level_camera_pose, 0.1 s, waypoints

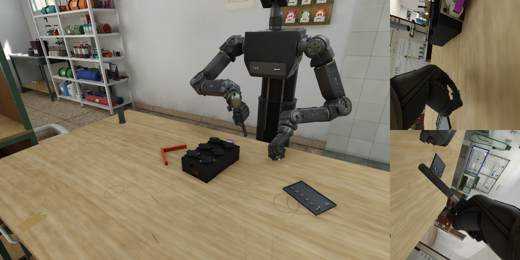R 139 359 820, -50 42 -76, 85 4 -53, 0, tips 30 55 85, 16 29 61, 5 26 63, -7 23 60, -18 23 59. L 334 553 844, 13 86 -49, 96 2 29, 0, tips 15 -34 90, 16 -46 91, 6 -37 57, -8 -35 50, -18 -34 45. Base. Camera 577, -2 42 91, 100 5 0
R535590455450542424585504447000t500500500i500500500m500500500r500500500l500500500 L584638461513586451596502529000t500500500i500500500m500500500r500500500l500500500 B500500500

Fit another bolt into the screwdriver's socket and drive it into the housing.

R543592459459551424588500453000t498504498i498507481m500512485r499514482l499512478 L580639471498577437600502499000t499499500i500502498m500500499
